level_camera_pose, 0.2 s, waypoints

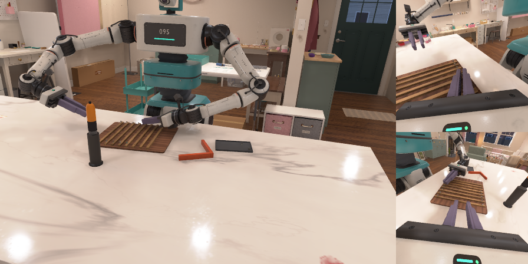R -459 398 1193, 90 44 -5, -6 0 -100, 25. L -223 461 1285, -85 29 44, 46 0 89, 6. Base. Camera 495, 1 37 93, 100 -4 0
R385600548590544495494500400025 L444615571415529544546500589006 B500500500

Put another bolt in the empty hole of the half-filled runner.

L444615571415529544546500589021
